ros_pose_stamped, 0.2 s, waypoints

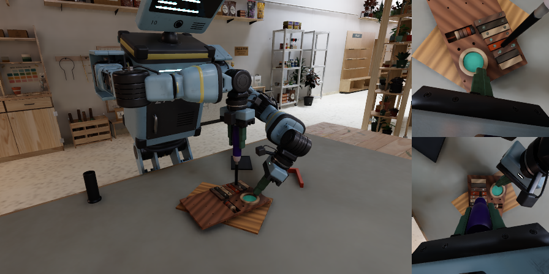R 460 42 203, -1 2 -100, 99 17 0, 34. L 533 72 44, -34 -41 -84, -76 64 -1, 0. Base. Camera 1022 -445 472, -80 51 -31, 55 83 -3
right_pose: {position: {x: 0.4598, y: 0.0423, z: 0.2033}, orientation: {x: -0.644, y: -0.765, z: -0.007, w: 0.010}}
right_gripper: {position: 0.0342}
left_pose: {position: {x: 0.5333, y: 0.0723, z: 0.0435}, orientation: {x: 0.404, y: -0.871, z: 0.120, w: 0.252}}
left_gripper: {position: 0.0000}
base: {forward: 0.0000, left: 0.0000, turn_left: 0.000}

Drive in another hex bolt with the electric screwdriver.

right_pose: {position: {x: 0.4607, y: 0.0423, z: 0.2036}, orientation: {x: -0.644, y: -0.765, z: -0.007, w: 0.011}}
right_gripper: {position: 0.0202}
left_pose: {position: {x: 0.5316, y: 0.0740, z: 0.0342}, orientation: {x: 0.408, y: -0.871, z: 0.113, w: 0.249}}
left_gripper: {position: 0.0002}
base: {forward: 0.0003, left: 0.0004, turn_left: 0.000}
